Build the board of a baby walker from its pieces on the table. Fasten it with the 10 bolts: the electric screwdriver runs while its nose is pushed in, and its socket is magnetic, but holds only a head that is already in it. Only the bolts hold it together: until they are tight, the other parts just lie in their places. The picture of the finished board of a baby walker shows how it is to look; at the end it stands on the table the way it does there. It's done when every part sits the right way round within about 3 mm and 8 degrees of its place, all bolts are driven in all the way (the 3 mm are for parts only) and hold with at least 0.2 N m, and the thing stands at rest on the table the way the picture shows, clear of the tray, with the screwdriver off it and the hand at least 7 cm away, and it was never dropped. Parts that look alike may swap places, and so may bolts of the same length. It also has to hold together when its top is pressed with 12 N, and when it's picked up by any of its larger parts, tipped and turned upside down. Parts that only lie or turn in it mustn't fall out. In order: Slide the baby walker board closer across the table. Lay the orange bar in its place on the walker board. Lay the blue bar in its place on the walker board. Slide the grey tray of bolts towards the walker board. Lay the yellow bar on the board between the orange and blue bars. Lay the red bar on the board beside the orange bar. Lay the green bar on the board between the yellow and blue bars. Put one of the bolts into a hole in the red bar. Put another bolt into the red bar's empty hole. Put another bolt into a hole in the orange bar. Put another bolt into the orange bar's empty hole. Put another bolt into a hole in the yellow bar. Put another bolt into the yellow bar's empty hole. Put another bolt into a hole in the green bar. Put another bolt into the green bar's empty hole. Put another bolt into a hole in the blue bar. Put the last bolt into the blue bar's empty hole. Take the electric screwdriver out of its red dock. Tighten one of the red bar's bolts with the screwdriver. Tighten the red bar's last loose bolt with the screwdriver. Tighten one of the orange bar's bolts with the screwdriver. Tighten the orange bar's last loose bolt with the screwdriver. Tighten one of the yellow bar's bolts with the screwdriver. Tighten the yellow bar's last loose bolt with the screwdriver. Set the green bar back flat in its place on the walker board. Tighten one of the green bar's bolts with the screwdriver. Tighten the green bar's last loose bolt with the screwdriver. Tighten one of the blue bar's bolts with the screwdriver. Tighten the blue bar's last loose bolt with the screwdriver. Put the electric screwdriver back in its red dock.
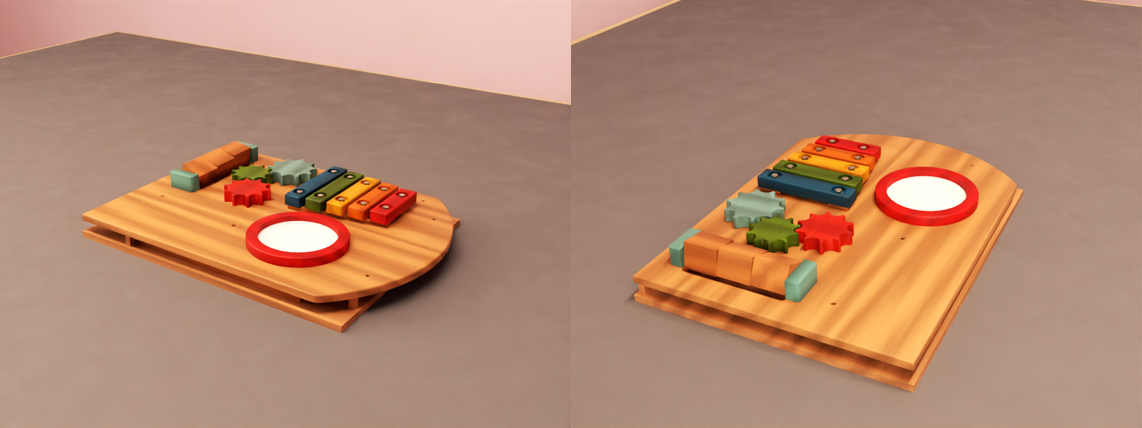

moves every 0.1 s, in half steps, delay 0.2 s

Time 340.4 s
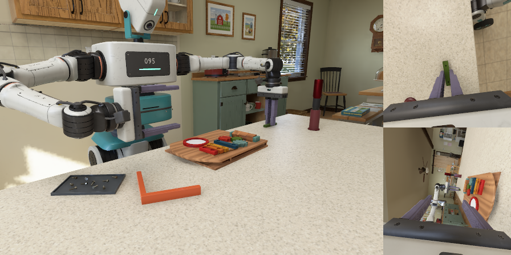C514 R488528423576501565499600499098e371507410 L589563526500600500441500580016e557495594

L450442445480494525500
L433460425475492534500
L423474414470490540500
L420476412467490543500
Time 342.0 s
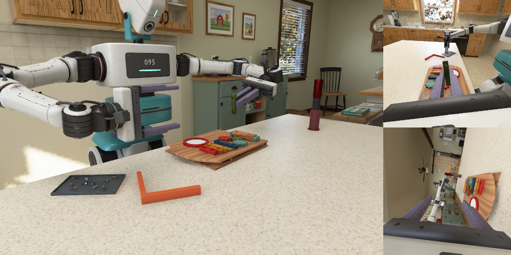C514 R488528424576501565499600500098e371508410 L530530459424518438435478573016e563508574

R551498548518500516500e531496492 L423490436490498518500e495532448
R556500549518502516500 L436494449494498510500
R549502541517502514500 L448498462
R534504527512500511500 L466500475
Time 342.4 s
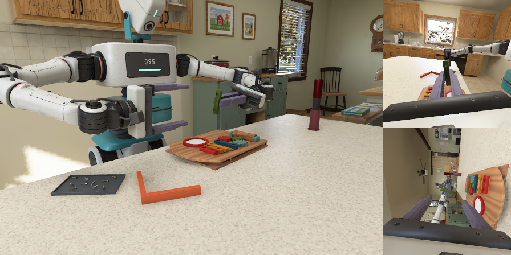C514 R499527433576501565488599512098e377508409 L514527445423500436438475574016e562515562

R521500516508500507500 L480500483500500500500
R509500508 L492500491
L498500496
hold
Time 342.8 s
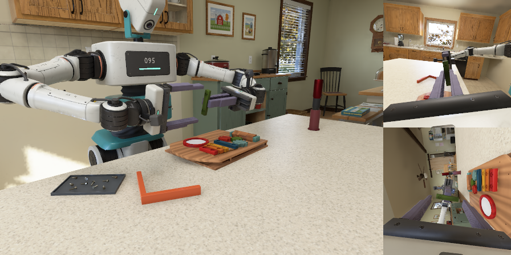C514 R504528437576501565483597519098e381508408 L509527440423500436438475574016e561517559

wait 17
R500500500500500500497
R503502503
R508504507500500500505
R514504512500498500500
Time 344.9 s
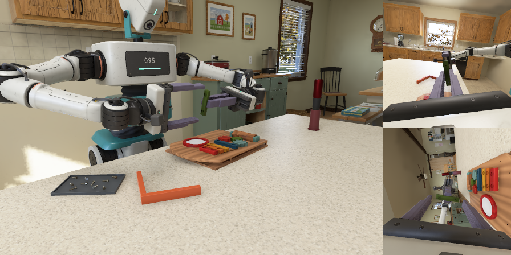C514 R504528437576501565483597519098e381508408 L509527440423500436438475574016e561517559

R515504516
R514502515
R509500511
R506498505
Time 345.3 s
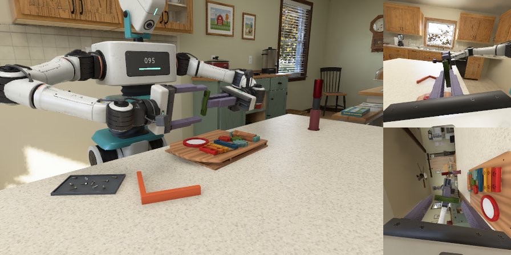C514 R507529440575501566483597519093e384509407 L509527440423500436438475574016e561517559

hold
R500500500500500500503
R500500500500500500495
hold
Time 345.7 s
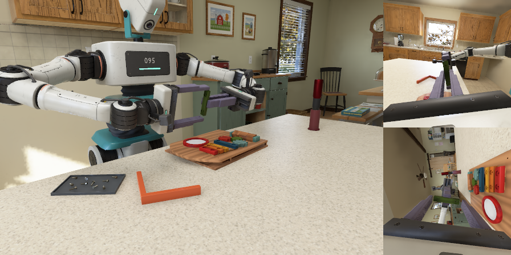C514 R508528441575501566483597519093e385509407 L509527440423500436438475574016e561517559

R500500500500500500495
hold
R500500500500500500495
hold
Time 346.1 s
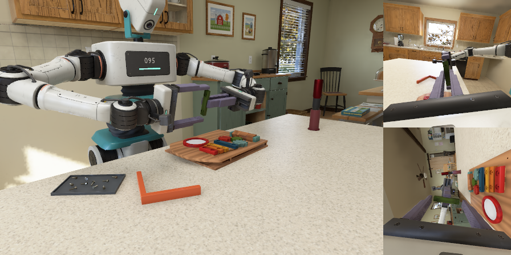C514 R508528441575501566483597519088e385509407 L509527440423500436438475574016e561517559

hold
hold
R500500500500500500495 L500500500
hold
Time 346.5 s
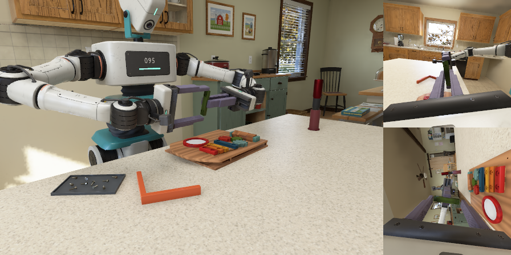C514 R508528441575501566483597519085e385509407 L509527440423500436438475574016e561517559

R498502499500500500495
hold
R500502500
hold
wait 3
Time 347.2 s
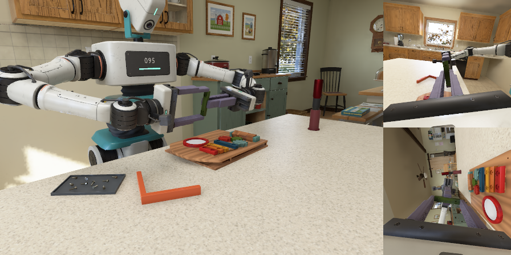C514 R508528441576501566483597519082e385510407 L509527440423500436438475574016e561517559

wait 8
L500498500500500500515
L500498500500500500514
hold
L500502500
R497498497 L502502501
R489500491 L509502508
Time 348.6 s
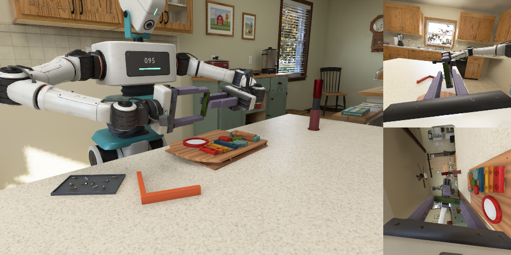C514 R508528441576501566483597519082e385510407 L509527440423500436438475574030e561516559

R483502486496500499500 L522502517
R486508483479500500500 L542502531498500499500
R495516485459498498500e498460496 L555504546498500490500e506480542
R509522492442492500500 L559508554492500467500
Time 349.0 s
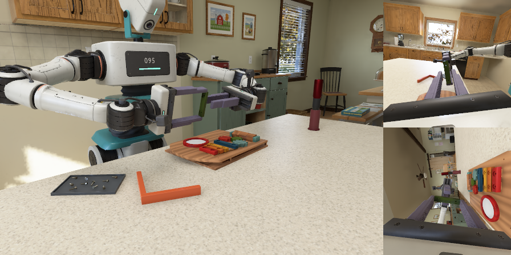C514 R505529438576505565483598512082e382508408 L514527444423500436438475574030e561516562

R520524499432488502500 L556512552486502446500
R521526500429484502500 L546518545486504434500
R520528502431480500500 L538524539487508430500
R520528502432476502500 L534526537488514429500
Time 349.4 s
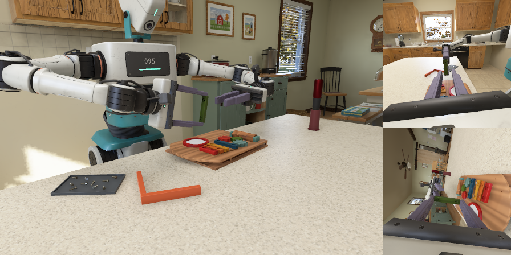C514 R508534437570536562485592464082e388496406 L526530455427522435435505576030e562508573

R521526500432472505500 L535526539488516429500
R520526499435468507500 L538526539490520430500e499466523
R518526500440464508500e572438518 L537526540493524432500
R517524499441460510500 L538522539494528434500
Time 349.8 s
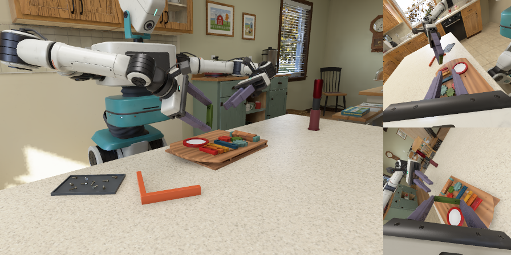C514 R513540437556566549496562421082e401483407 L534536464440553440458543580030e562500579

R514520499443456514500 L538522541497532434500
R513522498446454516500 L541522541501534435500
R515518495450452517500 L541520538503536436500
R515518495453450520500 L541518538506538439500
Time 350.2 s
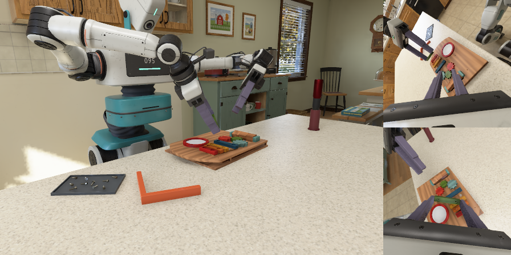C514 R516545436535588531522524405082e418472414 L542541473460577450503556583030e561495582

R515518495458448524500 L541518541509540441500
R514520496462450525500 L541518544513542442500
R511522496469454523500 L541516544515544444500
R508532497479466518500 L538512541519542448500
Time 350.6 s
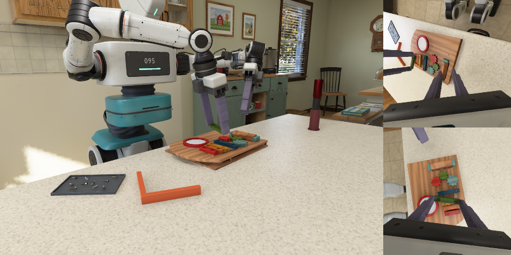C514 R520548435514598512552503414082e438470425 L550545481483591461545542579030e561492582

R504540498488480511500 L535510536520538453500
R503534500496492505500 L527510529519534463500
R503522500499498502500 L521506524515526473500
L515504516510516482500
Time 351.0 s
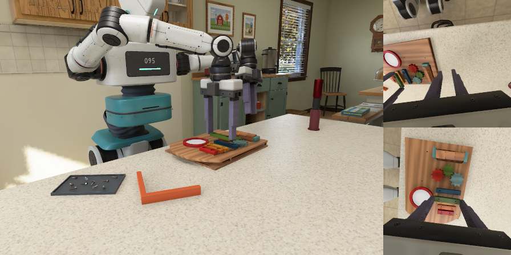C514 R521555434500600499569499428082e447474431 L559547489509597475578509563030e562490580

L509504511506510490500
R500500500 L505502504504504495500
hold
L500500500
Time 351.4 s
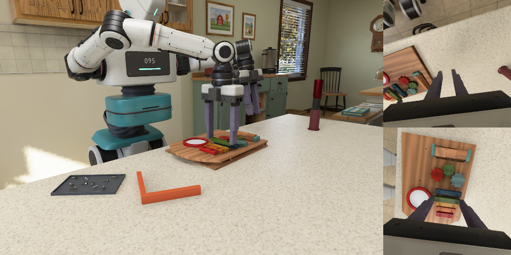C514 R521557435500600499569499428082e448474431 L562548493518597481585495553030e562490580

hold
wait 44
R500502500
R500508500
R501512498
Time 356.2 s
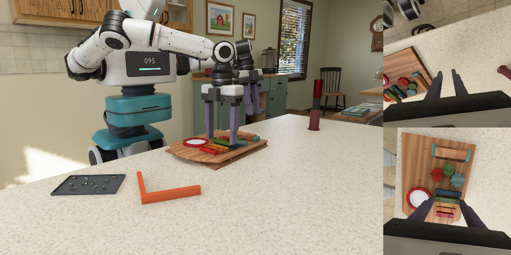C514 R522557435500600499569499428082e448474431 L562548493518597481584495553030e562490580

R501514498
R500512500
R500510500
R500506500
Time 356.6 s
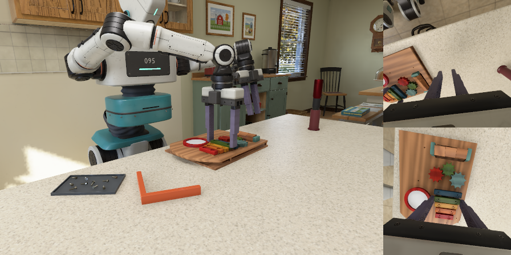C514 R522560434500600499569499428082e448476431 L562548493518597481584495553030e562490580

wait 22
R500502500
hold
hold
hold
hold
hold
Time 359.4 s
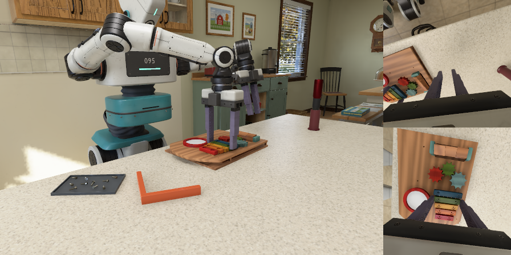C514 R522561434500600499569499428082e448476431 L562548493518597481584495553030e562490580

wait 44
R500502500500500500514
R500502500500500500505
hold
hold
R500498500500500500495
hold
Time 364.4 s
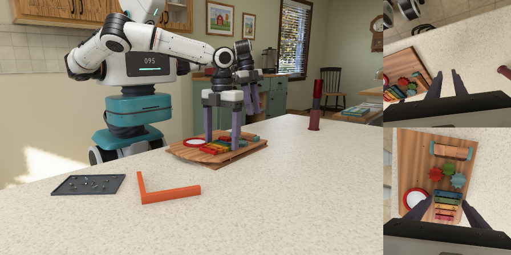C514 R522561434500600499569499428087e448476431 L562548493518597481584495553030e562490580

R500496500
R500488500500500500496
R496476499e495482503
R482462490
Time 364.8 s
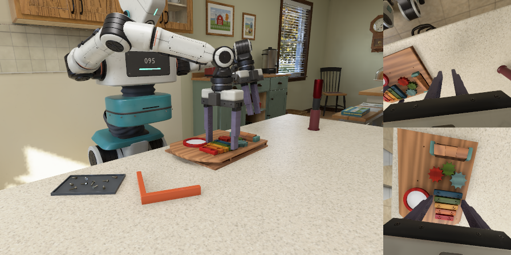C514 R522560435500600499569499428091e448476431 L562548493518597481584495553030e562490580

R463456478500500500506
R441470467
R423492457502500501511
R416502450
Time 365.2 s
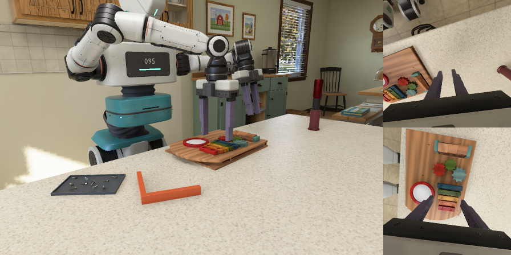C514 R512552429501600499569498428099e440469427 L562548493518597481584495553030e562490580

R412502449502500501504e419484461
R410500451
R409500452499500502505
R412504449
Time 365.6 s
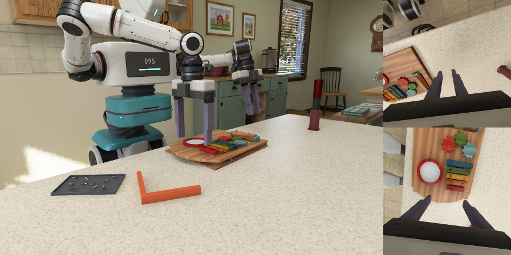C514 R495552419501600499569499428103e421466418 L562548493518597481584495553030e562490580

R413504451502500501504
R410504451e417502486
R409500452500500500505e411510489
R410502451499500502500 Le500492500
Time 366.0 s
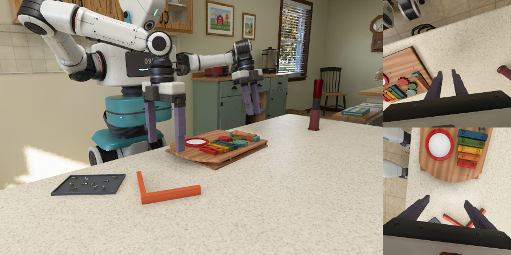C514 R475553408501600499569499428112e402466413 L562548493518597481584495553030e562490580

R410504448500500503505e413538490
R410506451
R412508455500500503503
R419502459e427536508
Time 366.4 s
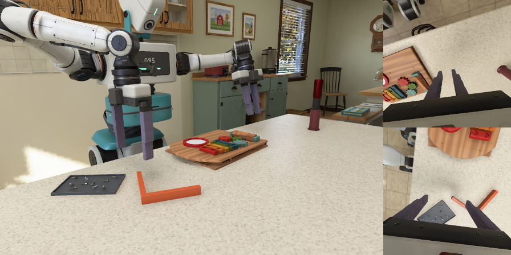C514 R453554396501600499570499428125e382473411 L562548493518597481584495553030e562490580

R425502461499502502503 Le500494500
R437502466
R450498472
R466500481
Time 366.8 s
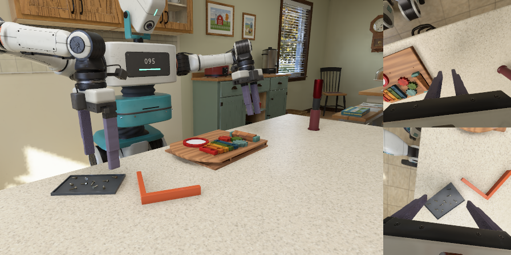C514 R438554388501600499569499428128e367479413 L562548493518597481584495553030e562489580

R481500489
R491500495
hold
hold
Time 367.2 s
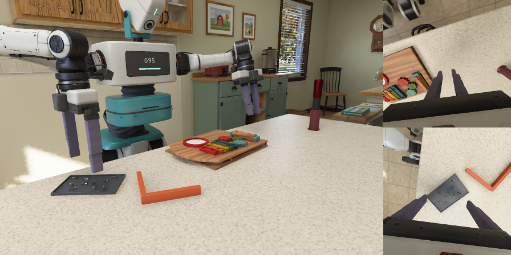C514 R434554386500600499569499428128e364480414 L562548493518597481584495553030e562489580

hold
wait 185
R500500500500502500494 L498500499
R497500500502508501500 L489498491498504499500
R494500500505520504500 L475496480498510499503
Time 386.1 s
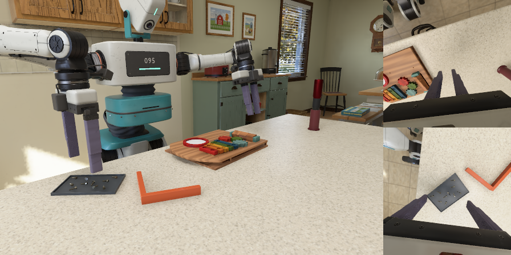C514 R434554386500600499569499428128e364480414 L562548493518597481584495553030e562489579

R489500501506540508500 L455494463497516497500
R486500501506556511500 L436492449495522496497
R483502501507566514495 L422490437494526495500
R482502503507572517500 L417488430492528493500e502480428
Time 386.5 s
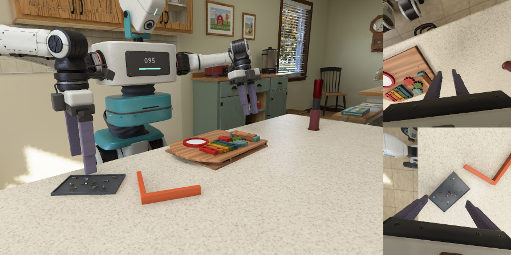C514 R431554386495600503546505411122e366480414 L552547485517596477590494543033e563488572

R479502503504574520495 L417492428492530493496
R479502503503574521500 L419494426494530492496
R479502503500574521495 L417494425494528492500
R479502506499572523500 L416492423492528493500
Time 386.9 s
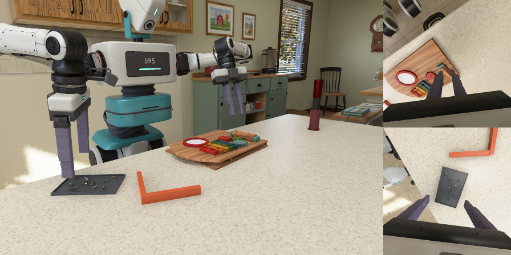C514 R427555387487598511498511401112e370479412 L537545471517594470596491526023e562485554

R480502504497570524495 L414494428491528492500e474486414
R485510502497562524500 L413498432492528491497
R489528501497544519495 L416494429491528489500
R493542502498528511500e509522492 L416492429491528489500
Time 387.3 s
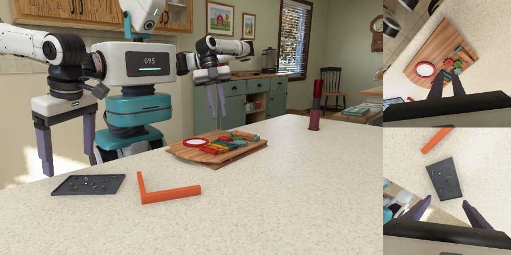C514 R423555388478595520445505417102e374479411 L518544455516591462599485505020e557482534

R496538502498514506495 L416492432492528488500
R500526500499504502500 L416490432492528488497
R501512498500500500495 L419492435492526488507
L425492437491524489500
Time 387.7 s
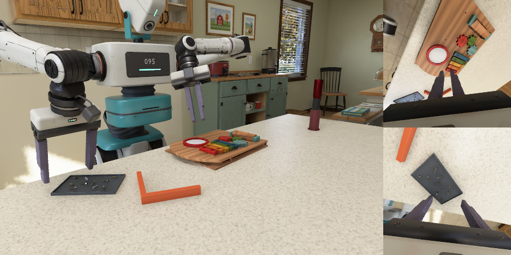C514 R421563388475594524430499429092e376482410 L497542438515587453595475483017e546480516

R500500500500500500495 L437492448492520491500
L452492461494516492500
R502498501500498500495 L467494474497510495500
L480496483497506497503
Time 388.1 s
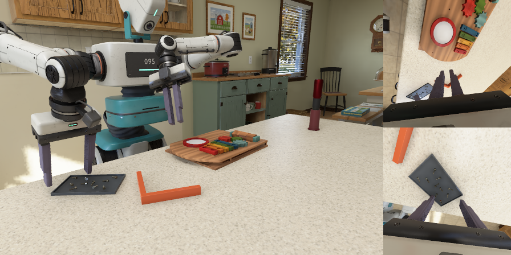C514 R421564388474594524430499429082e376482410 L484541427514584447590467471017e535479505

R500500500501500498495
L498498499500502500496
R500500500500500500495 L500500500500500500500
R500500500
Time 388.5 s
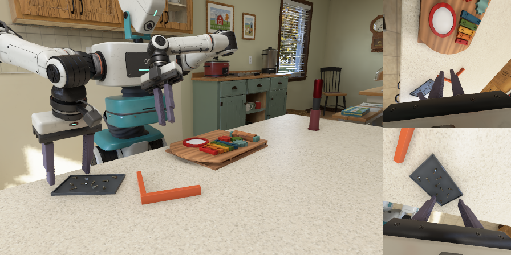C514 R422564388475594524430500428072e376483410 L480540424514583445588464468020e533478504

R500500500500500500495 L502500501500500500506
hold
R500500500500500500495 L500500500
hold
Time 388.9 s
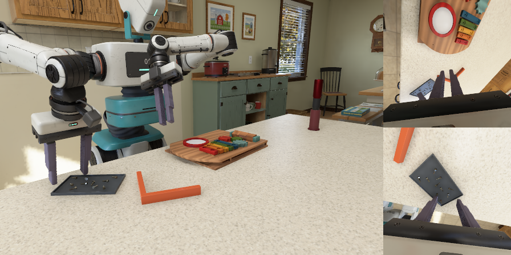C514 R422564388475594524430500428062e376482410 L480540424514583445588464468016e533478504

R500500500500500500495
hold
R500500500500500500495
hold
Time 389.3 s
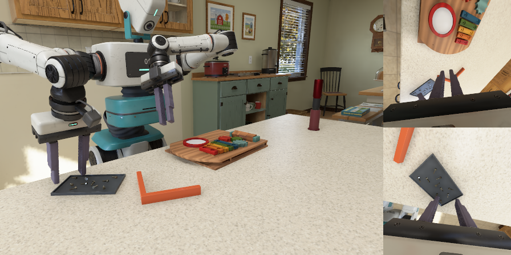C514 R422564388475594524430500428052e376482410 L480540424514583445588464468016e533478504

R500500500500500500495
hold
R500500500500500500495
hold
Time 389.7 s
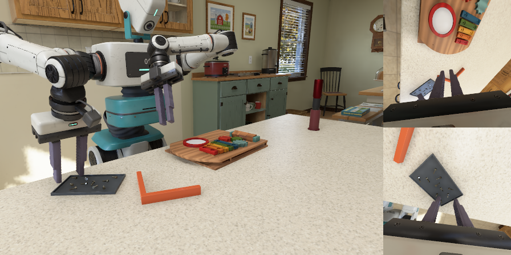C514 R422564388475594524430500428042e376482410 L480540424514583445588464468016e533478504

R500500500500500500495
hold
R500500500500500500495
hold
